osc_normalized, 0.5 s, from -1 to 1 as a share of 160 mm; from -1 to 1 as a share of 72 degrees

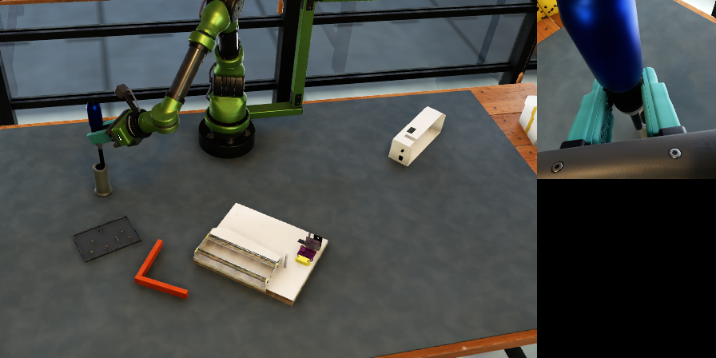R 185 -363 216, -47 -72 -50, -83 55 -1, 30. Camera 1477 -307 1243, -70 21 -68, 23 97 7

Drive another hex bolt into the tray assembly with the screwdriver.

[0.529, 0.199, -0.018, 0.016, -0.010, -0.211, 0.58]
